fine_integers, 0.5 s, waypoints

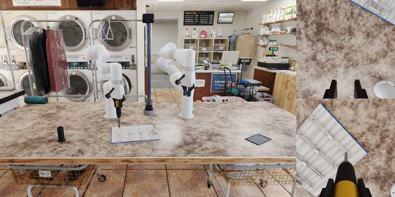R 366 -218 208, 0 1 -100, -57 -82 -1, 35. L 398 259 299, 0 0 -100, -82 -58 0, 26. Camera 1715 -6 627, -96 0 -27, 0 100 0
36615,-21754,20755,-29848,9377,128,3523,39778,25896,29942,27876,-14441,-66,2629

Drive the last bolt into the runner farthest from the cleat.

36655,-21827,19862,-29842,9387,117,0,39793,25887,29975,27876,-14440,-66,2628
